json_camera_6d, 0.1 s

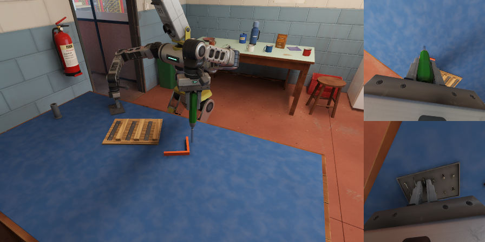R -456 -108 1478, 1 84 55, 39 50 -77, 12. L 42 -57 785, 1 84 54, -99 8 -11, 28. Base. Camera 734, -1 -84 -55
{"right": {"position": [-0.456, -0.108, 1.478], "rotation": [0.920, -0.224, 0.322, 0.392, 0.499, -0.773], "gripper": 0.012}, "left": {"position": [0.042, -0.057, 0.785], "rotation": [0.134, 0.537, -0.833, -0.991, 0.083, -0.106], "gripper": 0.028}, "base": [0.000, 0.000, 0.000]}

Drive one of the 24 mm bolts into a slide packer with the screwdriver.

{"right": {"position": [-0.456, -0.108, 1.477], "rotation": [0.920, -0.224, 0.322, 0.392, 0.498, -0.774], "gripper": 0.012}, "left": {"position": [0.042, -0.058, 0.784], "rotation": [0.134, 0.537, -0.833, -0.991, 0.083, -0.106], "gripper": 0.000}, "base": [0.000, 0.000, 0.000]}
